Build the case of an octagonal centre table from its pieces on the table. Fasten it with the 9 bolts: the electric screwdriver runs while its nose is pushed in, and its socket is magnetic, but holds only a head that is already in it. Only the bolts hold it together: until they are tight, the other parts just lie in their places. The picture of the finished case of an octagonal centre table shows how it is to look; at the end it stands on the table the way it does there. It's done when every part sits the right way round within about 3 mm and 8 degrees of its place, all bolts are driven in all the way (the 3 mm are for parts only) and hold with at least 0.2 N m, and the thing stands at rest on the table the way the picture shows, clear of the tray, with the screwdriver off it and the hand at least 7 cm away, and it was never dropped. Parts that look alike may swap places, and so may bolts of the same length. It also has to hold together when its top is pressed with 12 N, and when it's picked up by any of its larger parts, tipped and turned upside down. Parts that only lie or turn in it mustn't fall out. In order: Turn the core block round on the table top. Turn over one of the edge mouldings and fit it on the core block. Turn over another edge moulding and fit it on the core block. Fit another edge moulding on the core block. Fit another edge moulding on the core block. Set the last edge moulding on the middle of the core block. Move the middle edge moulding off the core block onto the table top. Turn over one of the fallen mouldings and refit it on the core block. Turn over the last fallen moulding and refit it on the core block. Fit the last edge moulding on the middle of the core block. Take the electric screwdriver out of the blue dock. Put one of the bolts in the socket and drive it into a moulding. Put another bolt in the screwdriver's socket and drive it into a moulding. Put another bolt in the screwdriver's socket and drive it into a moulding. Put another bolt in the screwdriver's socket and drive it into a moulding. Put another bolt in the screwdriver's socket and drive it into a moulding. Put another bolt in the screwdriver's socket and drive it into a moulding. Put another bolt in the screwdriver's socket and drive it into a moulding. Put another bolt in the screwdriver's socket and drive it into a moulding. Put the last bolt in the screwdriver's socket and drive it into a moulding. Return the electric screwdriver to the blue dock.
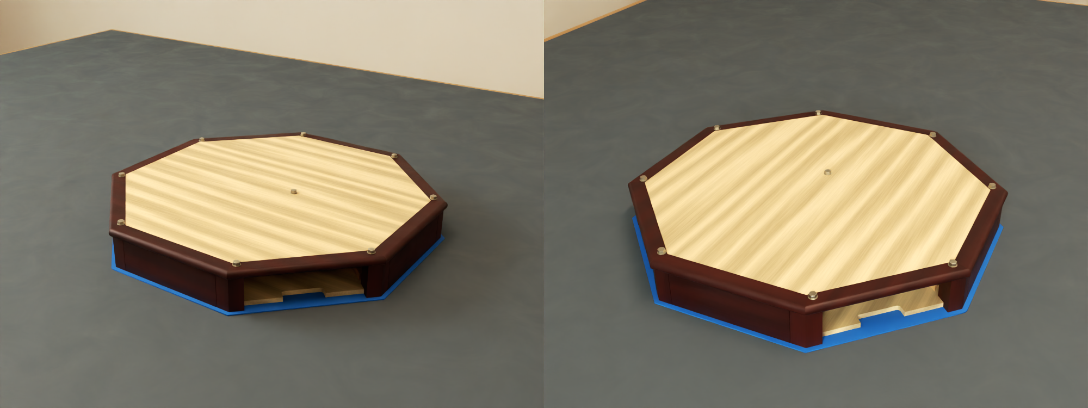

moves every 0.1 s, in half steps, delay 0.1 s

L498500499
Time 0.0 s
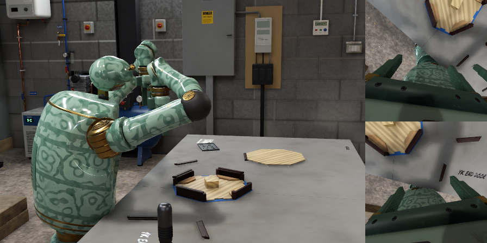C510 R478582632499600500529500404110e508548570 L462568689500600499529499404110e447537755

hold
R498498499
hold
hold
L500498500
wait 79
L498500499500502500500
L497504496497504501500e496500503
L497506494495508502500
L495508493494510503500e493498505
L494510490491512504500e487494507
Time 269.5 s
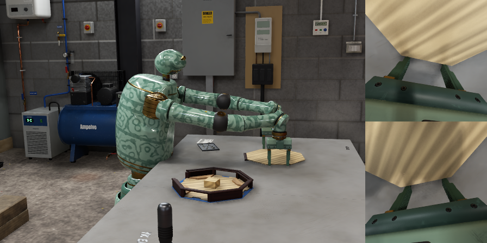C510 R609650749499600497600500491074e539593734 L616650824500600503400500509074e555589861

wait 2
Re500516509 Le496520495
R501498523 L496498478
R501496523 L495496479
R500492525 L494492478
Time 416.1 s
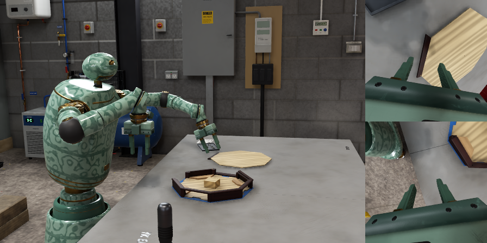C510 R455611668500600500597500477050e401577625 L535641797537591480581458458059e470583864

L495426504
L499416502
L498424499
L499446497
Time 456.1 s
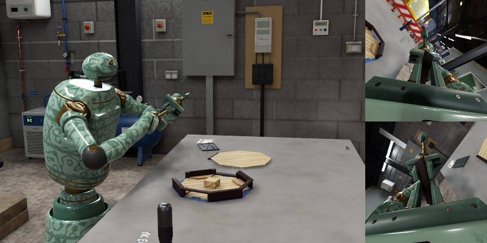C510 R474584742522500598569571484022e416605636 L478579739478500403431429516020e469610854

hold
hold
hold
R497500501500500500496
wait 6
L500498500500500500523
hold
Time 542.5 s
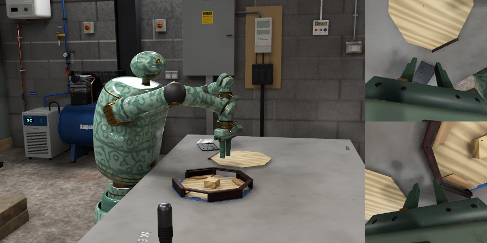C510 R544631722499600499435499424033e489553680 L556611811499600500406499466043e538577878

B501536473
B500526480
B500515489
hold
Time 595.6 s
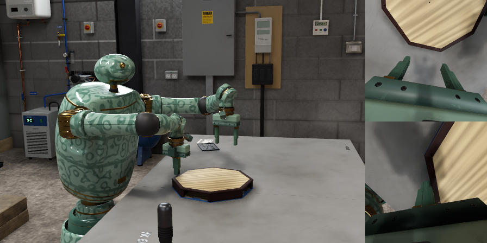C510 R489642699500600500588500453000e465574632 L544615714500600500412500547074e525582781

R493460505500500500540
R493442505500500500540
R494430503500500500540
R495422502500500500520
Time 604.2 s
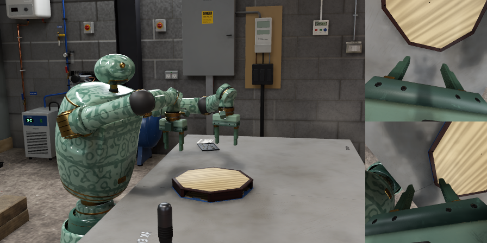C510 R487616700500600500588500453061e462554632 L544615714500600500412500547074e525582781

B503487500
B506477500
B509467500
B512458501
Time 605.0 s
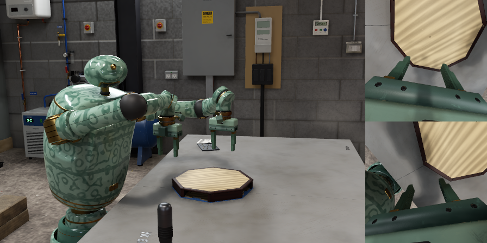C510 R480616670500600500588500453061e454554599 L537615685500600500412500547074e518582747

B517436500
B517437501
B516440501
B515446500
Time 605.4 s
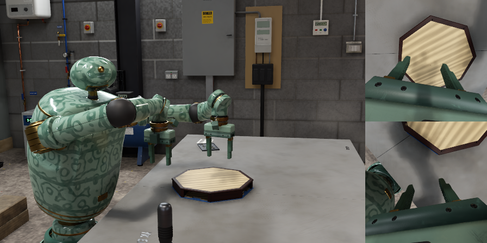C510 R474616642500600500588500453061e448554571 L531614657500600500412500547074e511582720

B513452500
B511460500
B508470500
B506480500
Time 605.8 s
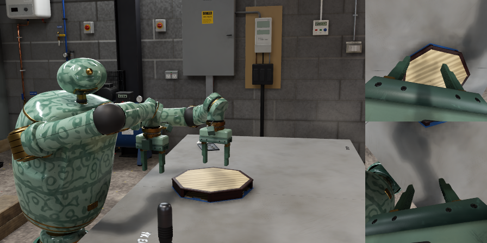C510 R470616622500600500588500453061e444554553 L527614637500600500412500547074e507582702

B503490500
hold
hold
hold
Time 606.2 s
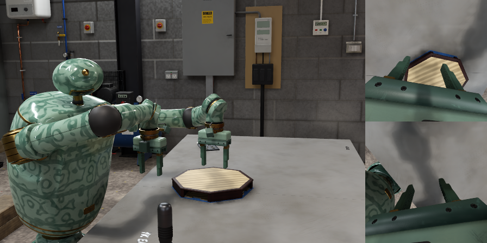C510 R469616618500600500588500453061e444554551 L526615633500600500412500547074e507582699

hold
hold
hold
hold
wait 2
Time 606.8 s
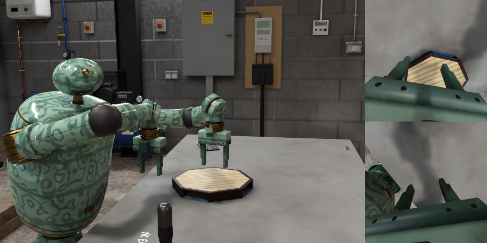C510 R469616618500600500588500453061e444554551 L526615633500600500412500547074e507582699

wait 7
R500498500500500500505
R499496493
R501494482501504498497
R506488464504508497500
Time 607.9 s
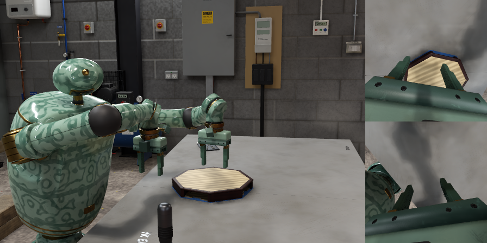C510 R469615617500600500588500453066e443554549 L526615633500600500412500547074e507582699

R510480444504510497500
R513476425505512496500
R515472413506514497500
R516470408506516497500
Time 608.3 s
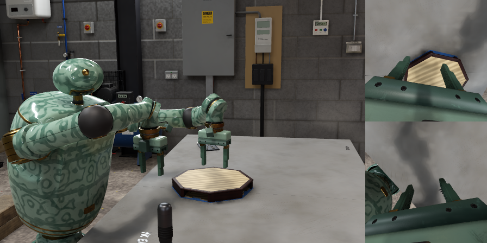C510 R472610601503600504583500444063e435554535 L526615633500600500412500547074e507582699

R517470407505516496500
R516470408505516496500
R515468406506516494500
R515468406506516494500
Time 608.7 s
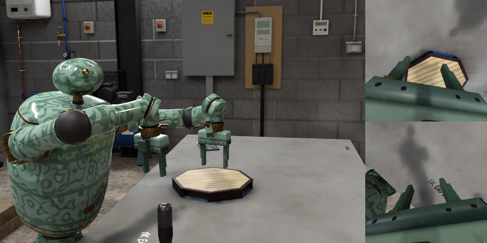C510 R476605583507599508576500435063e424554521 L526615633500600499412500547074e507582699

R516470408505516496500
R517470409505516496500
R516470408506516494500
R517470407504516493500
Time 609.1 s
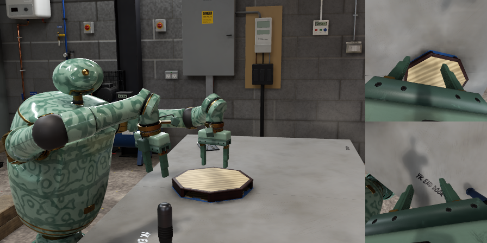C510 R480598563512599512568500427063e413555513 L526615633500600500412500547074e507582699

R517470407503516495500
R516470411503516495500
R515474410504516493500
R514482407503512495500
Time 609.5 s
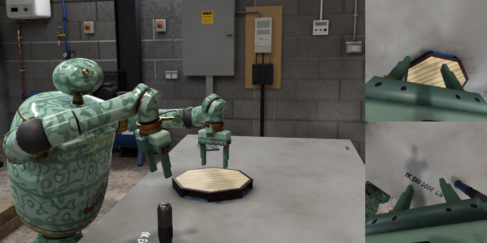C510 R484592542518597513559500419063e407556509 L526615633500600500412500547074e507582699

R514488403502508496500
R514494403501506498500
R512502406
R514508412
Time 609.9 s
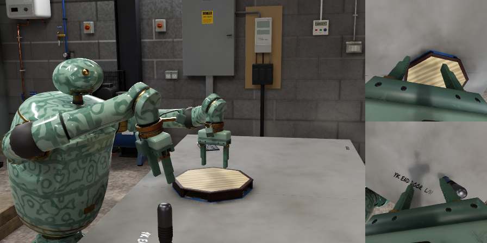C510 R487590521521597515554501416063e406559508 L526615633500600500412500547074e507582699

R513510421
R510506439
R508502461
R506500481
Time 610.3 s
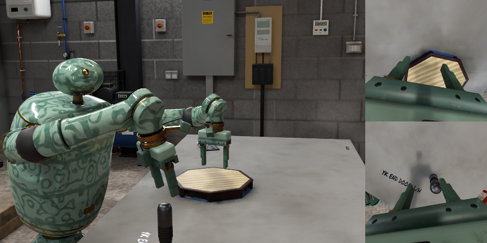C510 R489591505521597515554501416063e410560510 L526615633500600500412500547074e507582699

hold
hold
R499498502
hold
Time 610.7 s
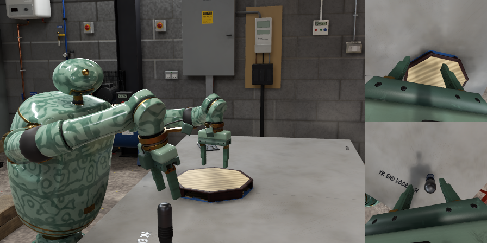C510 R490592503521597514554500416063e411560510 L526615633500600500412500547074e507582699

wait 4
R498500499
R496504498
R496510495
R495520493
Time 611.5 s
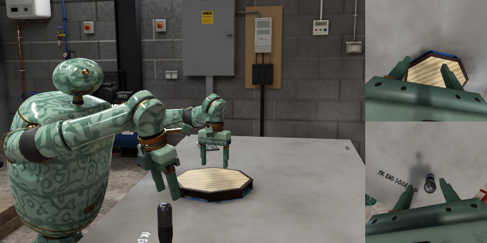C510 R490593503521597514554500416063e410561510 L526615633500600500412500547074e507582699

R494528490
R494534490499500497500
R495542493
R496548495
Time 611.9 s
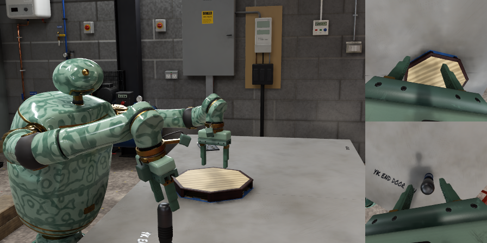C510 R489601501522597514554500416063e408566507 L526615633500600500412500547074e507582699

R496546498
R499540502
R499530502
R499520502
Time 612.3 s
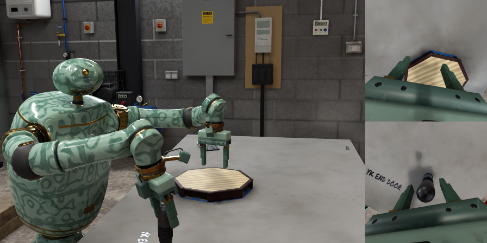C510 R489610501522597514554500416063e406571506 L526615633500600500412500547074e507582699

R500510500
hold
hold
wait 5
R497498501500502500460
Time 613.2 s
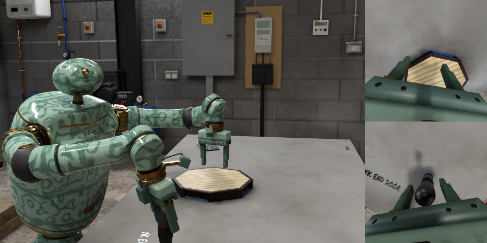C510 R489611500522597514554500416063e406572506 L526615633500600500412500547074e507582699

R497498501500502500460
R499498502500500500460
R500500500500500500490
R500500500500500500490
R500500500500500500490
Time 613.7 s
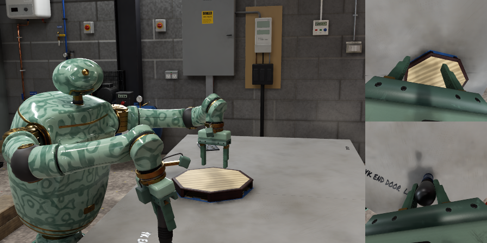C510 R489611501522597514553500415036e406571506 L526614633500600500412500547074e507582699

R500498500
R500486500
R500472500
R499452502
R499434502
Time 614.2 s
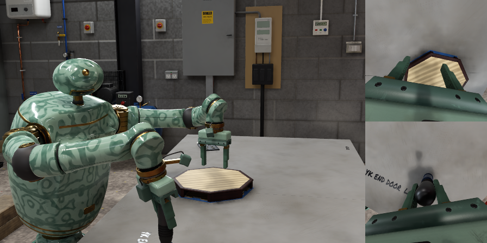C510 R489606500522597514553500415036e407569507 L526615633500600500412500547074e507582699

R498426499
R498422499
R499424502
R500428504
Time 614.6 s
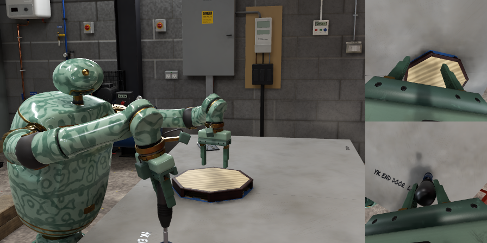C510 R489592500522597514553500415036e410561510 L526615633500600500412500547074e507582699

R499434502
R499440502
R499456502
R498472504
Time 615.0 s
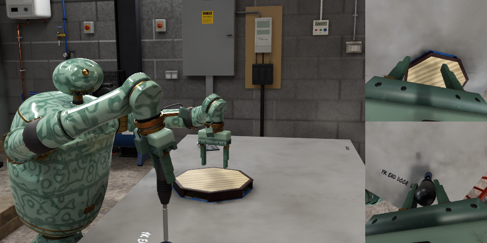C510 R489579501522597514553500415036e413554514 L526615633500600500412500547074e507582699

R497484501
hold
hold
hold
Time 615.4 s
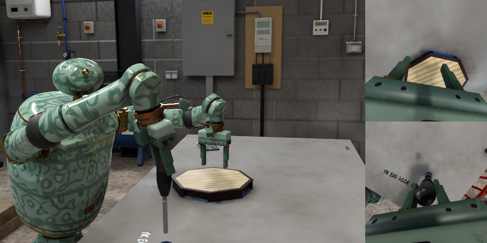C510 R489577500522597514553500415036e414553514 L526615633500600500412500547074e507582699

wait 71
B500501501
B499506505
B497514512
R501494507 B496523519
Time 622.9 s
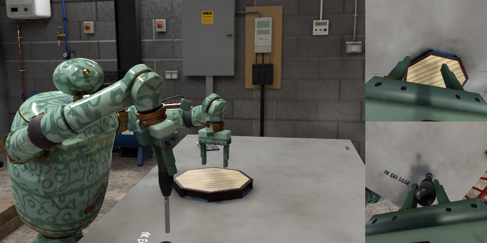C510 R492577505522596515555500416036e417553518 L527615638500600500411500545074e507582705

B494531525
B492538531
B491544536
B490550541
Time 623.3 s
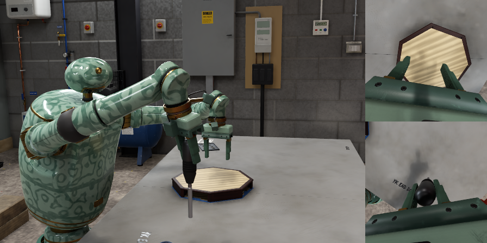C510 R509577532521596516562500422036e433553538 L531614668500600500407500537074e505582733

B488554545
B487557547
B487559549
B487561550
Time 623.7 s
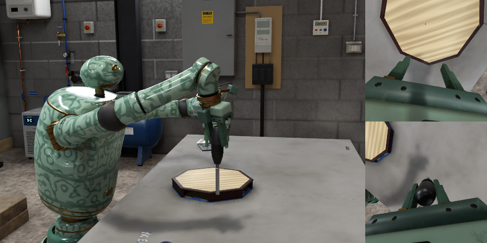C510 R530577578518597519573500432036e454553572 L532614715500600500403500523074e497582775

B487559549
B487558548
B489554544
B490551541
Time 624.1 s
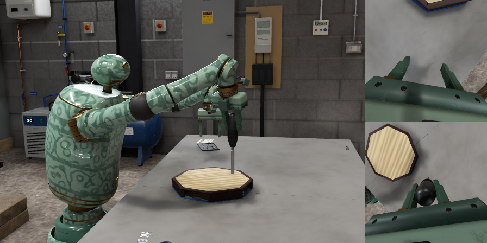C510 R544577626515597521582500443036e469553609 L527615762500600499400500509074e483582816

B490545537
B492538532
B494531526
B496523519
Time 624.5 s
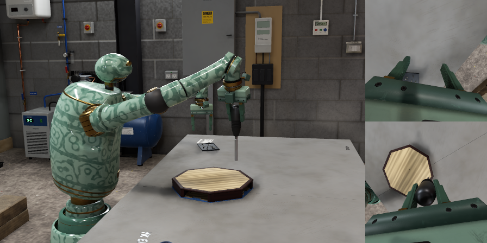C510 R549577660513597522587500451036e477553636 L519615794500600499400500499074e470582843

B497515512
B499507505
hold
hold
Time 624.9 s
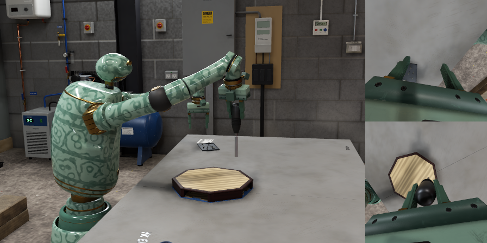C510 R550577667512597523588500453036e478553642 L517615801500600499400500497074e467582849

hold
hold
hold
hold
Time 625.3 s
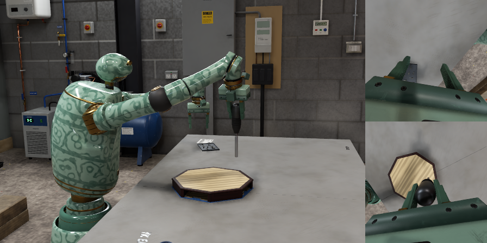C510 R550577667512597523588500453036e478553642 L517615801500600499400500497074e467582849

hold
hold
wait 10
R495494502 L499500502500504500460
R490490506 L501502510500510500460
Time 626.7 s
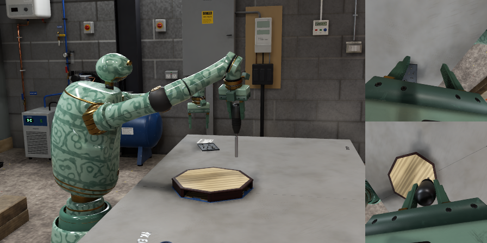C510 R550577667512597523588500453036e478553642 L517615801500600499400500498074e467582849

R483486511 L506504522500522500460
R470484518 L510510537500540500474e489510512
R454484525 L512516550500554500500
R439490533 L515518560501566498500e482522516
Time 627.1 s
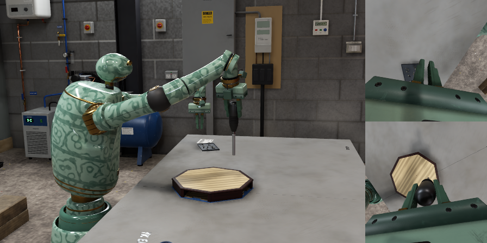C510 R546575670513597523588499453036e475552637 L519617807499600499402500521006e465585851

R431498535 L518520567501572498500
R434508534501498503500 L519520570500574500500e484520512
R443516530 L518520567500576500500
R458518523 L518518567501576498500e487522507
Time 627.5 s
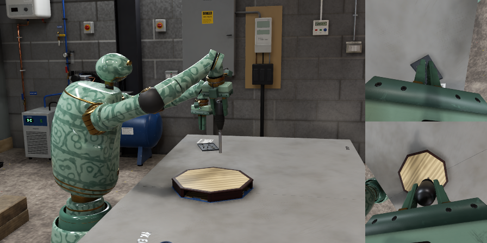C510 R532576677512597523588499453036e469553628 L523621821499600499427500568006e462590853

R474518513 L516518563501572498500e490516506
R487512507 L514516558501564498500
R495508502 L511514547501554498500
L508510532501536498500
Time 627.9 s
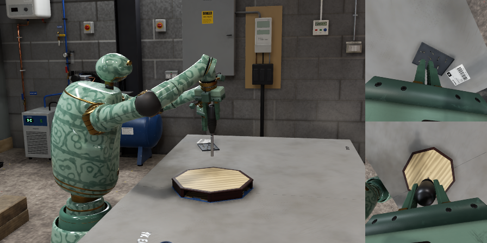C510 R527580680512597523589500454036e468555626 L527625834500600499470501595006e461594853

L506506519501522498500
hold
L499498502e498494504
hold
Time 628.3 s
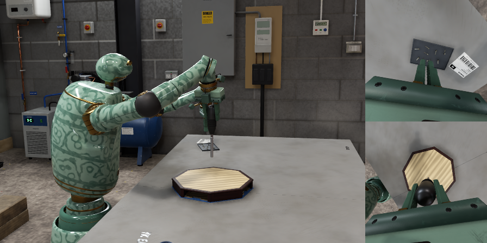C510 R527580680512597523589500454036e468555626 L528627838500600499484501599006e461595853

hold
L498500499500500500500
hold
hold
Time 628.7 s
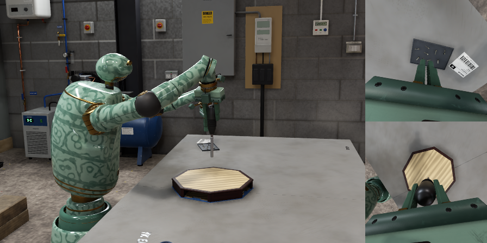C510 R527580680512597523589500454036e468555626 L528627838500600500484500599006e460594853

hold
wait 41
L499498502500494500500
L500500504500484500500
L501502507500464500500
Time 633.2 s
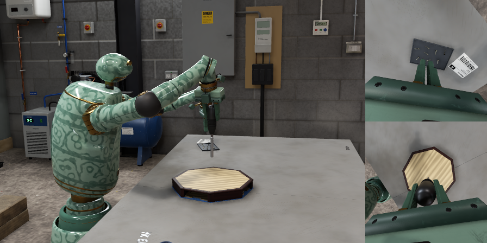C510 R527580680512597523589500454036e468555626 L528627838500600500475500597006e461594853

L502504508500442500500
L505504512500424500500
L506506515500412500500
L505508516500404500500
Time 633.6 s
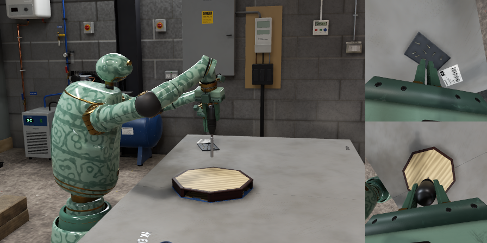C510 R527580680512597523589500454036e468555626 L529628841500600500431500572006e460592854

L505508516501402498500
L506508515501402498500
L508508515500402500500
L507508517500402500500
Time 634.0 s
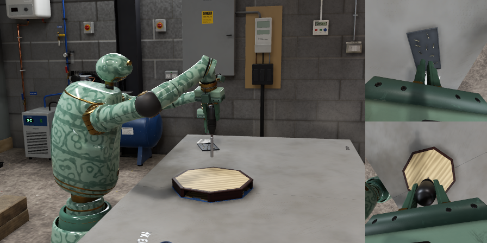C510 R527580680512597523589500453036e468555626 L531631844500600500400500505006e460589855

L505506516500402500500
L505506516500402500500
L505508516501402498500
L506510515501404498500
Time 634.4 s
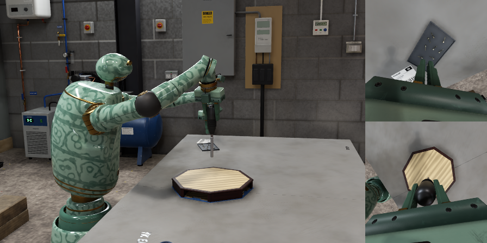C510 R527580680512597523589500454036e468555626 L532633848500600500423500436006e461587855

L505510516500402500500
L505508516500402500500
L508506515500402500500
L506510515500406500500
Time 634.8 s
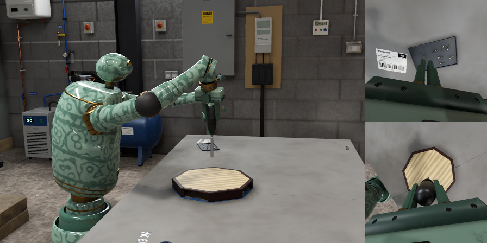C510 R527580680512597523589500453036e468555626 L534635852500600499496499400006e462586854

L505514512501414498500
L504518509501430498500
L501524507500452500500
L500526504500474500500
